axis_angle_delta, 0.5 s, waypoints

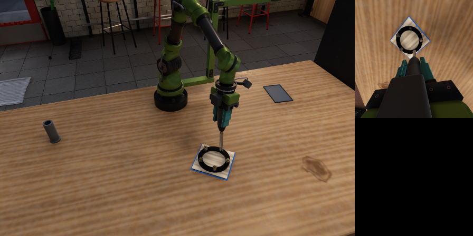R 389 96 172, 10 -7 -99, -94 -32 -7, 34. Camera 1023 -227 782, -74 19 -65, 26 96 -2

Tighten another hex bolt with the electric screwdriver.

position: 0.0 0.0 -0.7; rotation: -0.92 0.05 -0.40 0.1; gripper: 0.0
